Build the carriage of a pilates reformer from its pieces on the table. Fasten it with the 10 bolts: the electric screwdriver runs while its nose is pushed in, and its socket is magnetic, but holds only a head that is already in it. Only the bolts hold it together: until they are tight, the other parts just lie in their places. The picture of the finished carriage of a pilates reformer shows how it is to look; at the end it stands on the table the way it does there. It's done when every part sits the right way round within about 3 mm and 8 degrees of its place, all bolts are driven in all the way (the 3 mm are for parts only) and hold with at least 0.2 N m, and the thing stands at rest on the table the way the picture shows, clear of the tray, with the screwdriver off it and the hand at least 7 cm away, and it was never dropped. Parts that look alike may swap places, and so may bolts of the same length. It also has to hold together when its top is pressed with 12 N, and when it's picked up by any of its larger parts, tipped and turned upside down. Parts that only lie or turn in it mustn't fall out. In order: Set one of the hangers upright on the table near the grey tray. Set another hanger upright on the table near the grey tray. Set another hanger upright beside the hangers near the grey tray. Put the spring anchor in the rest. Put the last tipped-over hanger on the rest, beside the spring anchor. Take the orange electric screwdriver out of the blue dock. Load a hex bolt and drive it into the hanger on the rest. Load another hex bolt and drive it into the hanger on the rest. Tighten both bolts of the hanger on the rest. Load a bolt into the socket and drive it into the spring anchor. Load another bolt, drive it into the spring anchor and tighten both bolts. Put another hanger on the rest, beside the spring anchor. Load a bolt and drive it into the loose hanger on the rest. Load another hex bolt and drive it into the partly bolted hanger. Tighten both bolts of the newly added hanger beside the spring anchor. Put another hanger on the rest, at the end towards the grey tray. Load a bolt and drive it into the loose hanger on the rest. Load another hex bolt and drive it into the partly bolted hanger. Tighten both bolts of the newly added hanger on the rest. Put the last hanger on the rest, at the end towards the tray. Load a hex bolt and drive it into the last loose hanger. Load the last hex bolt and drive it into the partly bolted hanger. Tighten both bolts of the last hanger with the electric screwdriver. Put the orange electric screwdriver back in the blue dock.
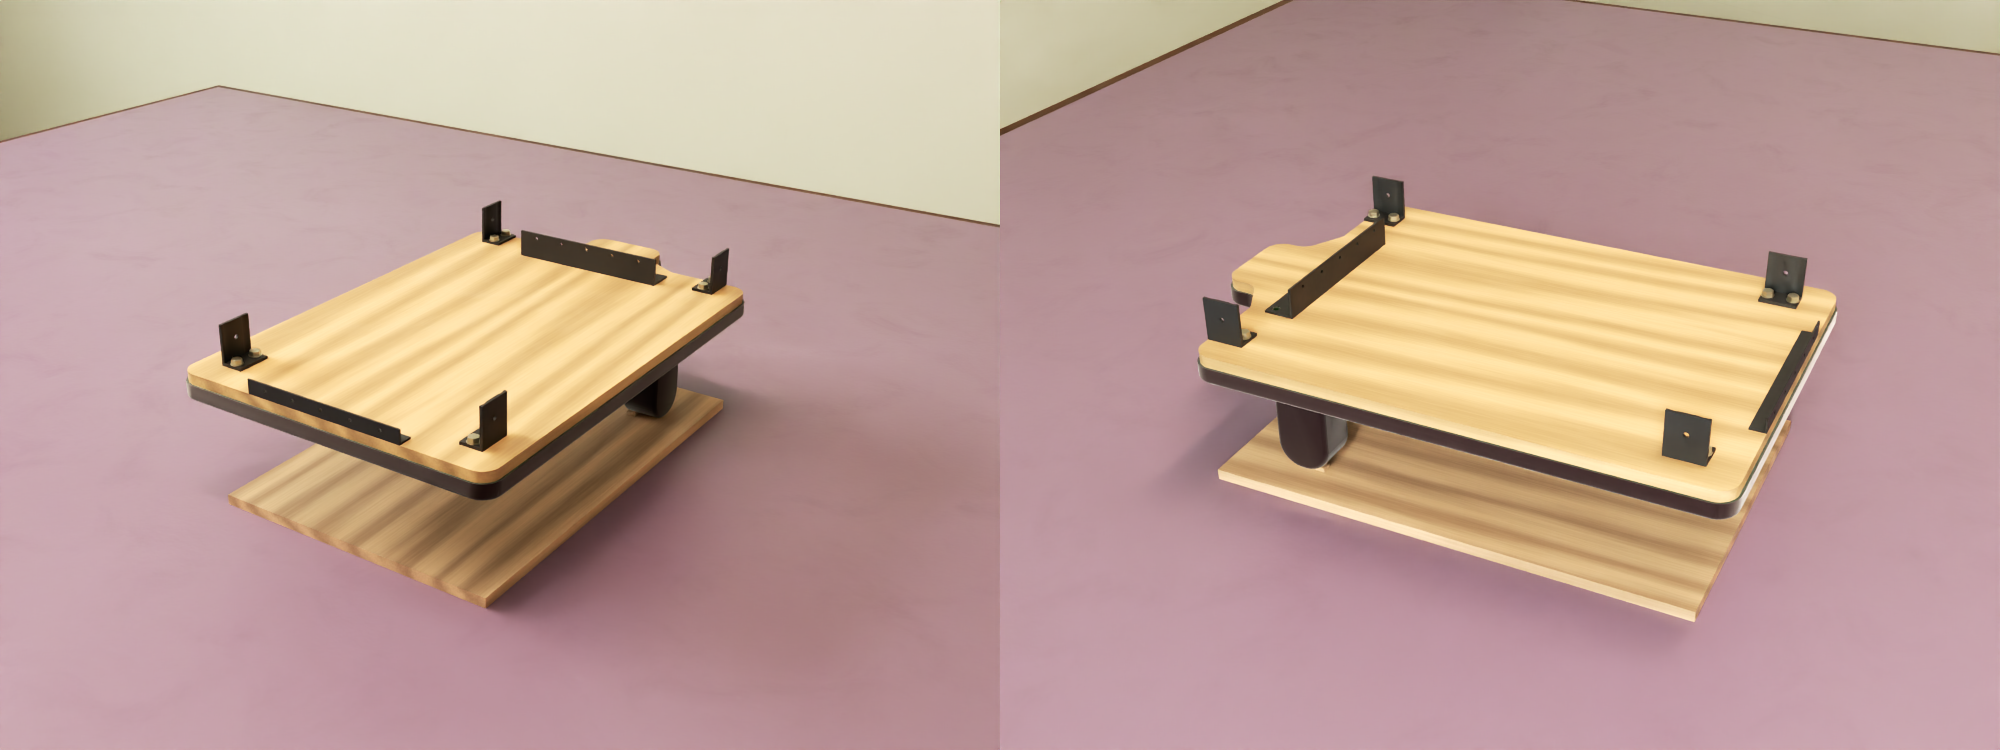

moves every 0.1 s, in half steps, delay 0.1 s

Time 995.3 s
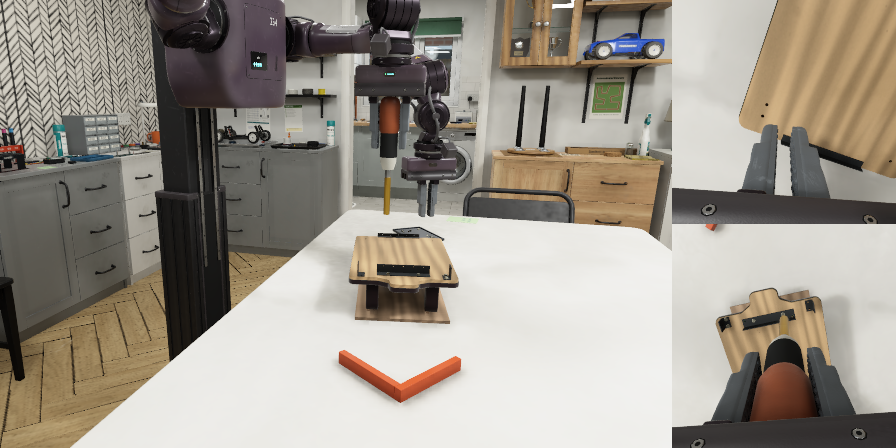C514 R522519454500600499402500521034e450432445 L551562514500600500402500481010e533461579

hold
hold
hold
hold
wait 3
